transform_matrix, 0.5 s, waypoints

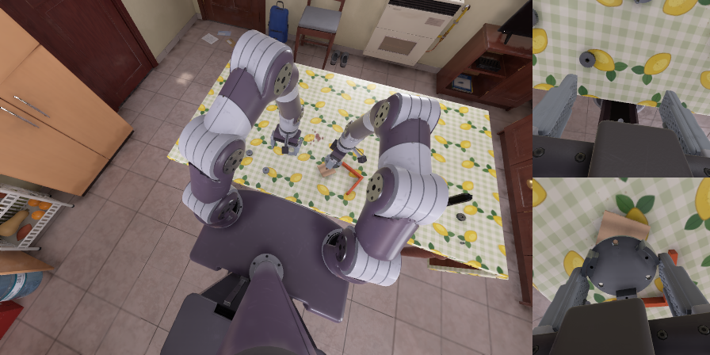R 475 -146 128, 1 0 -100, 95 -32 1, 79. L 405 84 206, 0 0 -100, 0 -100 0, 94. Base. Camera -3 19 878, 35 13 -93, 35 -94 0
right matrix: 0.323 0.946 0.010 0.475 0.946 -0.323 0.001 -0.146 0.004 0.009 -1.000 0.128; gripper: 0.079
left matrix: 1.000 0.002 0.003 0.405 0.002 -1.000 -0.002 0.084 0.003 0.002 -1.000 0.206; gripper: 0.094
base: 0.000 0.000 0.000

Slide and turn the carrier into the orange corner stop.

right matrix: 0.012 1.000 0.008 0.472 1.000 -0.012 0.004 -0.159 0.004 0.008 -1.000 0.119; gripper: 0.069
left matrix: 1.000 0.002 0.004 0.405 0.002 -1.000 -0.002 0.084 0.004 0.002 -1.000 0.206
